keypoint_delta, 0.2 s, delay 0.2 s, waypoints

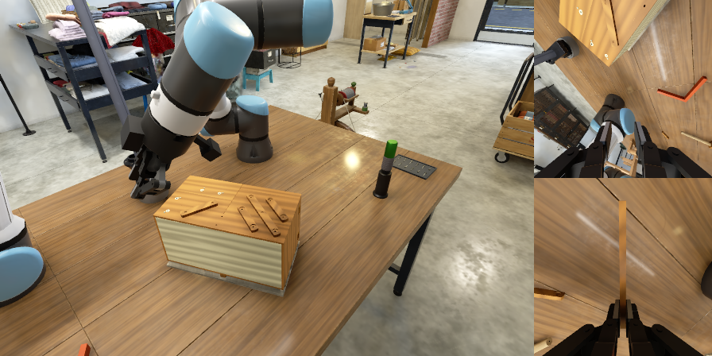R -693 523 169, 16 97 17, 9 -19 98, 6. L -218 281 412, -59 79 14, 31 38 -87, 31. Camera 619, -1 57 82, 100 3 0

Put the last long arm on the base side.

R566485505531474578525466562 L496498498504501502509505505
